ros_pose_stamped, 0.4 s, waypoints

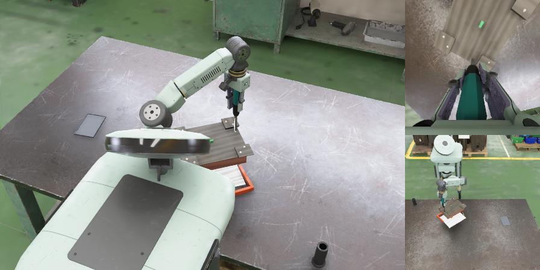R 758 6 324, 0 -1 -100, 38 92 -1, 27. Base. Camera -529 -409 1448, 67 29 -69, 39 -92 -1
pose: {position: {x: 0.7576, y: 0.0056, z: 0.3239}, orientation: {x: 0.195, y: 0.981, z: -0.007, w: 0.001}}
gripper: {position: 0.0267}
base: {forward: 0.0000, left: 0.0000, turn_left: 0.000}

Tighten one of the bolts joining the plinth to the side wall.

pose: {position: {x: 0.7578, y: 0.0050, z: 0.3281}, orientation: {x: 0.195, y: 0.981, z: -0.007, w: 0.001}}
gripper: {position: 0.0001}
